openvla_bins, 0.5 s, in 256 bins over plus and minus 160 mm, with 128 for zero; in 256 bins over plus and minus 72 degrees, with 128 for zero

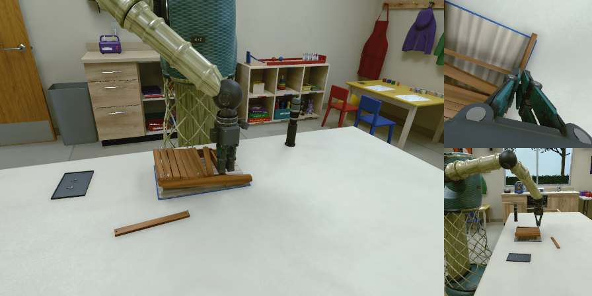R 11 57 861, -2 89 45, 35 42 -84, 5. Base. Camera 517, 2 -89 -45

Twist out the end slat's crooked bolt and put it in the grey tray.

128 128 128 128 128 128 0 128 128 128
